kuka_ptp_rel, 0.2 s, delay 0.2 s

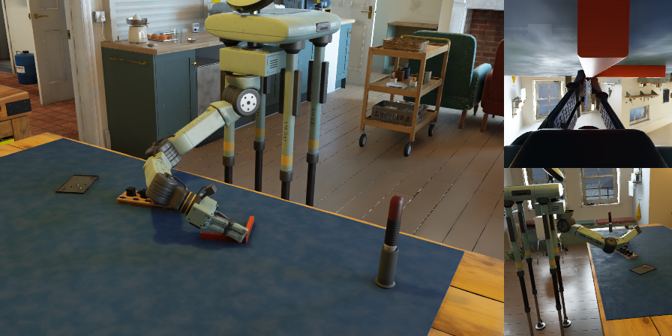R joints 26 63 -74 79 -61 74 -71, 713 328 36, -35 82 -44, -92 -40 0, 6. Torso joints 605. Base. Camera 1718 994 707, -79 -49 -37, -54 84 2

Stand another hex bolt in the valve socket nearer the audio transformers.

PTP_REL {A1 0.03, A2 0.38, A3 0.20, A4 0.33, A5 0.18, A6 0.04, A7 0.49}
GRIP(3.6)
